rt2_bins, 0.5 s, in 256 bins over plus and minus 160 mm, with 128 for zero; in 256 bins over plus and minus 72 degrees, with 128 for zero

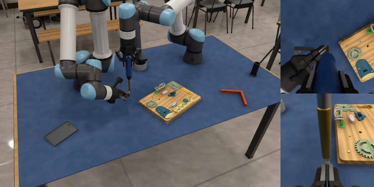R 363 -241 90, -30 79 -53, 94 35 0, 2. L 352 -217 286, 0 0 -100, 20 98 0, 32. Camera 1337 -579 925, -71 31 -63, 40 92 1

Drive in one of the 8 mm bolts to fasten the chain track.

0 128 128 128 128 128 128 255 130 125 126 128 128 128 255
